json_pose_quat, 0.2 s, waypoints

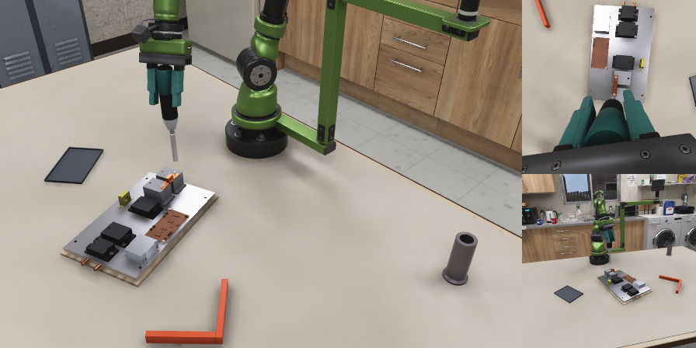R 297 53 256, 28 21 -94, 60 -80 0, 38. Camera 781 890 757, -54 -60 -59, -74 67 0
{"arm": {"position": [0.297, 0.053, 0.256], "rotation": [0.055, -0.935, -0.310, -0.166], "gripper": 0.038}}

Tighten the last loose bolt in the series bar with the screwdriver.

{"arm": {"position": [0.303, 0.055, 0.245], "rotation": [0.055, -0.935, -0.310, -0.165], "gripper": 0.000}}
